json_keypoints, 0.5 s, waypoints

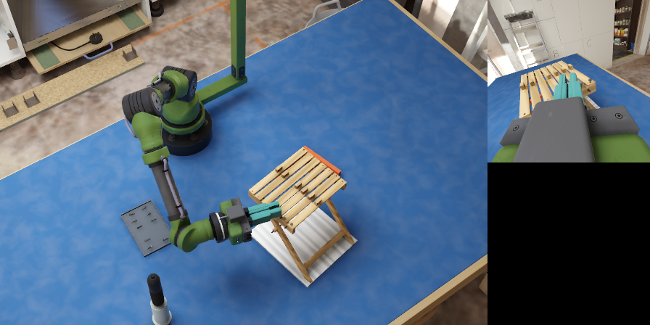R 477 -25 230, 28 96 2, 96 -28 -3, 6. Camera 1139 -574 1605, -48 33 -81, 57 82 0
{"arm": {"points": [444.2, -140.7, 227.4, 464.7, -21.7, 230.2, 489.8, -28.9, 229.4]}}

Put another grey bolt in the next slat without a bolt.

{"arm": {"points": [444.1, -140.7, 224.9, 467.6, -22.6, 227.6, 486.8, -28.1, 226.9]}}
